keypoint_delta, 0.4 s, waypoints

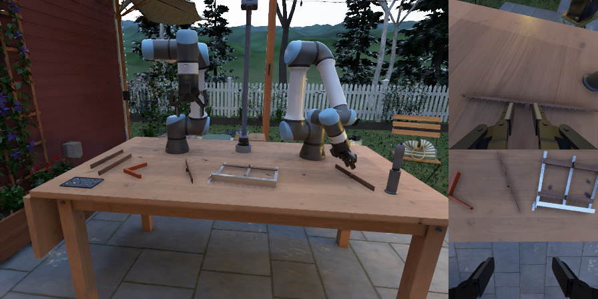R -133 146 978, 1 100 0, 99 -1 -11, 85. L 601 396 1130, 53 84 15, 25 1 -97, 29. Camera 470, 0 28 96, 100 -1 0

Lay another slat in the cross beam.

R500500500 L492515504506493485516494487
